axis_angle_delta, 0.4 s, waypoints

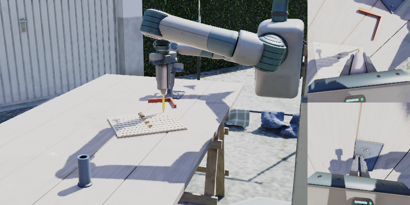R 651 -368 18, -1 31 -95, -100 -3 0, 5. L 572 -33 139, 0 0 -100, -62 -78 0, 35. Base. Camera -41 1696 618, 34 -89 -29, -94 -35 -2

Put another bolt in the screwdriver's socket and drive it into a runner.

right position: 0.0 0.0 -0.1; gripper: 0.8
left position: 0.0 0.1 -0.2; rotation: -0.70 -0.70 0.11 0.3; gripper: 0.0
base: 0.0 0.0 0.0
